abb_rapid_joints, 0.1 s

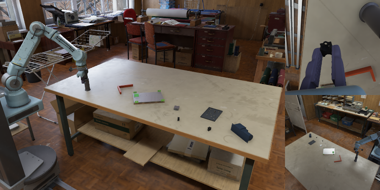R joints 15 33 -36 107 10 56 -21, 419 -320 884, 0 0 -100, 85 53 0, 18. Torso joints 430. Base. Camera -687 -1577 1543, 75 49 -44, 54 -84 -2
MoveAbsJ [15.5,32.7,-36.1,107.3,10.1,56.0,-21.2], vmax, fine, tool0;
g_MoveTo 17.8;
Set_torso [430.0];
Set_base [0.0,0.0,0.0];

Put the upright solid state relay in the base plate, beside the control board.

MoveAbsJ [17.8,33.1,-34.5,104.8,8.3,57.6,-26.0], vmax, fine, tool0;
g_MoveTo 10.0;
Set_base [0.0,0.1,0.0];
